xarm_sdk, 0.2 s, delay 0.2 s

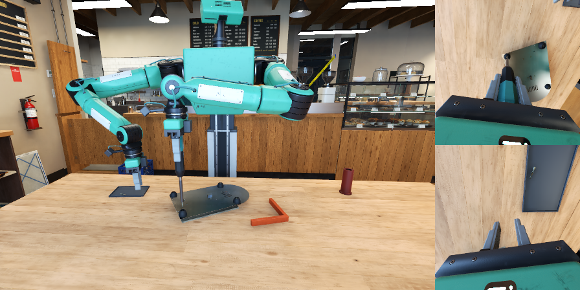R 401 -306 75, -2 5 -100, -96 -29 1, 29. L 525 -98 238, -1 1 -100, -100 -1 1, 28. Base. Camera 1146 82 431, -97 -9 -24, -9 100 -1
right.set_servo_cartesian([400.8, -305.6, 74.7, 179.6, 3.1, -73.4])
right.set_gripper_position(224)
left.set_servo_cartesian([524.7, -98.0, 237.6, 179.5, 0.3, -89.2])
left.set_gripper_position(213)
base.move(0.0, 0.0, 0.0)

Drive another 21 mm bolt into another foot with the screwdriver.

right.set_servo_cartesian([380.0, -353.6, 76.2, 181.1, 1.5, -38.0])
left.set_servo_cartesian([524.9, -98.4, 232.6, 179.5, 0.3, -89.2])
left.set_gripper_position(0)
